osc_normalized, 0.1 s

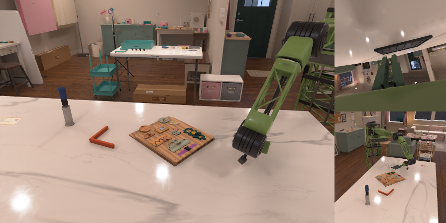R 893 142 34, -78 -32 -54, 38 -93 0, 10. Base. Camera 1653 574 593, -49 -74 -45, -83 55 0

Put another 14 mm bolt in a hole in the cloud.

[-0.045, -0.019, -0.022, 0.000, 0.000, 0.000, 0.81, 0.000, 0.000, 0.000]
